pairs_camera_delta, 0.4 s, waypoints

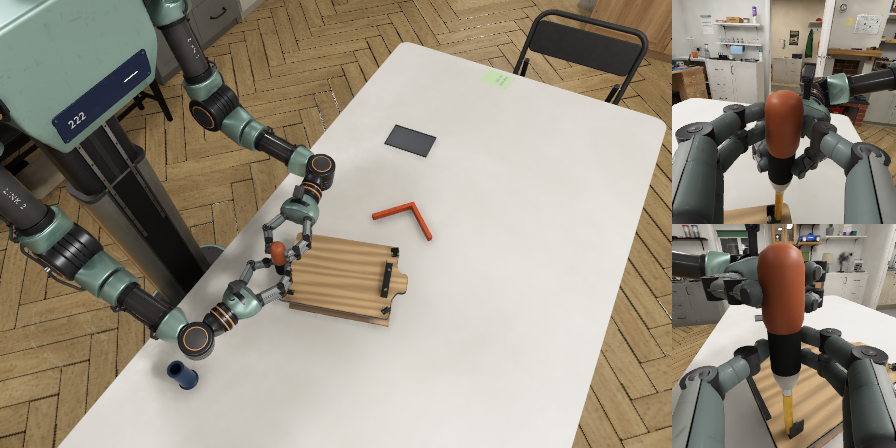R -128 95 1003, 66 -61 43, 75 51 -42, 22, tips 0 -19 144, 12 20 146, -12 20 146. L -124 58 968, -37 79 -50, -93 -28 25, 28, tips 0 22 145, 12 -23 146, -12 -23 146. Base. Camera 1088, -5 -56 -83

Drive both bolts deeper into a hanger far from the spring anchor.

R: position x=-1 y=+2 z=+3 grip=-15 thumb thumb_x=+0 thumb_y=+30 thumb_z=-16 index index_x=+0 index_y=-27 index_z=-11 middle middle_x=+0 middle_y=-26 middle_z=-11 | L: position x=-1 y=+2 z=+4 grip=-15 thumb thumb_x=+0 thumb_y=-33 thumb_z=-17 index index_x=+0 index_y=+26 index_z=-11 middle middle_x=+0 middle_y=+27 middle_z=-10 | base forward=+0 left=+0 turn_left=+0.0
